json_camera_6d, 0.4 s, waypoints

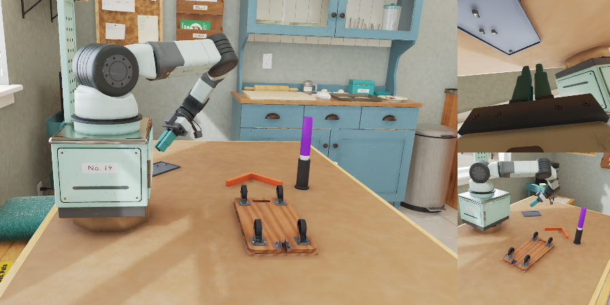R -235 -20 1426, -53 77 -36, 68 13 -72, 11. Camera 453, 4 -96 -26
{"arm": {"position": [-0.235, -0.020, 1.426], "rotation": [0.512, 0.623, 0.591, 0.678, 0.129, -0.724], "gripper": 0.011}}

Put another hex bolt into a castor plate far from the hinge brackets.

{"arm": {"position": [-0.306, 0.009, 1.429], "rotation": [0.180, 0.609, 0.772, 0.871, 0.266, -0.413], "gripper": 0.011}}
